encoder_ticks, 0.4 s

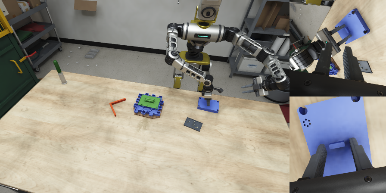R joints 78 0 -105 72 -94 57 -10, 440 106 42, 3 26 -97, 99 -13 0, 42. L joints 83 40 -75 47 -60 114 133, 493 271 245, -41 -56 -72, 74 25 -62, 21. Torso joints 406. Base. Camera 1384 -214 983, -69 -12 -71, -17 99 0
2936,2052,855,2865,975,2700,1938,42,2995,2501,1198,2580,1361,3342,3567,21,406,0,0,2048

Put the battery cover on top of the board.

2937,2052,855,2866,975,2700,1943,0,2995,2501,1198,2580,1361,3342,3567,21,406,0,0,2048
